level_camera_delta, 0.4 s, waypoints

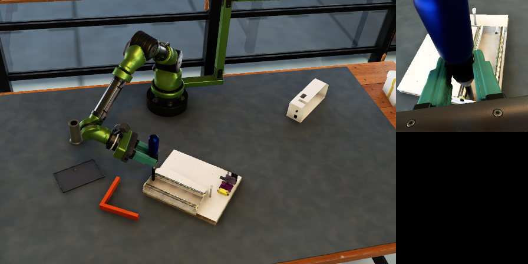R -67 1112 1071, 91 41 -11, -12 0 -99, 30. Camera 1243, 5 68 73, 100 -7 0

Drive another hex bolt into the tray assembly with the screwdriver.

R502501499500499500490
